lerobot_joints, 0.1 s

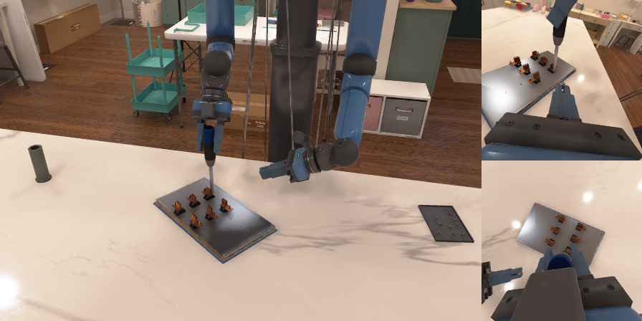R joints -14 -20 123 -6 -74 14, 417 -155 181, 50 2 -86, 0 -100 -3, 36. L joints -4 -4 76 68 -80 75, 379 -5 100, 0 -91 -41, -100 0 0, 2. Torso joints 785. Camera 1369 165 747, -83 -20 -52, -24 97 0
{"right_j1.pos": -14.0, "right_j2.pos": -19.5, "right_j3.pos": 123.2, "right_j4.pos": -6.1, "right_j5.pos": -73.8, "right_j6.pos": 14.5, "right_grip.pos": 38, "left_j1.pos": -3.6, "left_j2.pos": -4.4, "left_j3.pos": 76.5, "left_j4.pos": 67.5, "left_j5.pos": -79.8, "left_j6.pos": 75.2, "left_grip.pos": 2, "t1.pos": 785.2}

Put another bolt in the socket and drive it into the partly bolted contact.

{"right_j1.pos": -14.9, "right_j2.pos": -19.5, "right_j3.pos": 123.1, "right_j4.pos": -6.9, "right_j5.pos": -73.7, "right_j6.pos": 15.3, "right_grip.pos": 0, "left_j1.pos": -3.6, "left_j2.pos": -4.4, "left_j3.pos": 76.5, "left_j4.pos": 67.6, "left_j5.pos": -79.8, "left_j6.pos": 75.2, "left_grip.pos": 4, "t1.pos": 785.1}
